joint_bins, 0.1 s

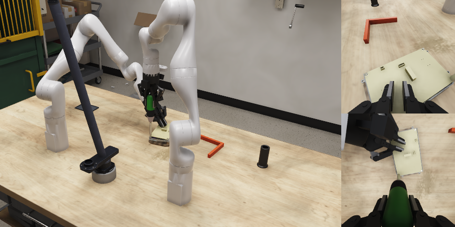R joints 43 22 -9 97 3 61 -52, 339 -2 216, 0 1 -100, 1 -100 -1, 35. L joints -14 62 -43 103 -23 29 115, 446 2 60, -20 -72 -66, -96 27 -1, 14. Camera -912 -861 917, 77 46 -45, 52 -85 2

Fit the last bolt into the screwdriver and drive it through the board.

128 128 128 128 128 128 128 77 128 128 128 128 128 128 128 42
